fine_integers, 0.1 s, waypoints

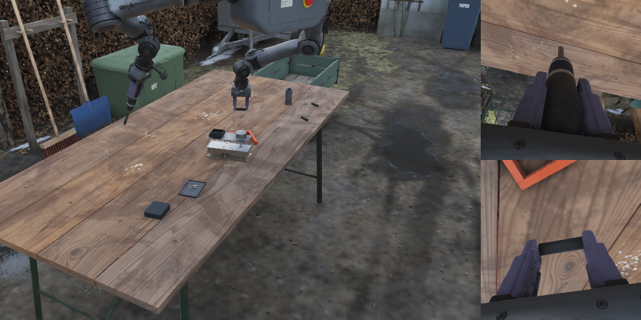R 465 -210 130, 16 -11 -98, 62 78 1, 48. L 405 372 352, 37 22 -91, -50 86 0, 33. Base. Camera -1179 1071 975, 69 -54 -48, -61 -79 0
46486,-20956,13041,9748,27919,-728,4821,40495,37187,35223,-7091,26200,1597,3317,0,0,0

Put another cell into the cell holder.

46466,-19446,13468,7483,28359,-523,3823,40530,37186,35360,-7026,26261,1557,34,74,-12,-8
